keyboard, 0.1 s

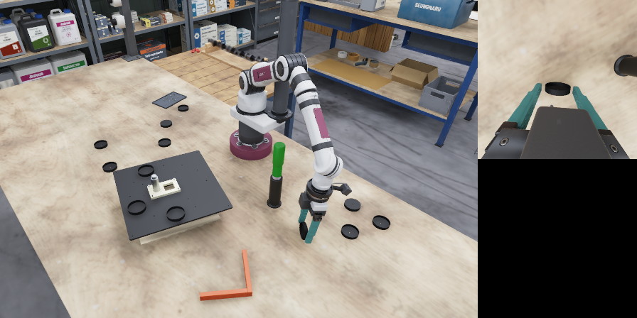R 199 776 671, -11 99 -1, -12 -1 99, 64. Camera 810, 0 61 79, 100 -1 0

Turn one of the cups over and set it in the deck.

> a1 l4
